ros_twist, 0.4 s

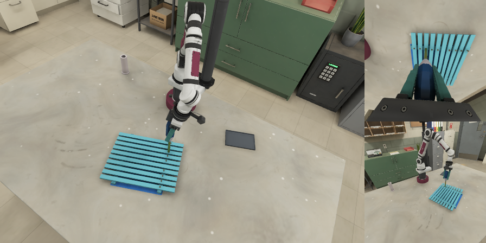R 318 133 148, 9 -24 -97, 94 34 0, 34. Camera 809 435 902, -59 -30 -75, -54 84 9

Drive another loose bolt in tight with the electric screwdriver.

twist: {linear: {x: 0.000, y: 0.000, z: 0.000}, angular: {x: 0.00, y: 0.00, z: 0.00}}
gripper: {position: 0.000}
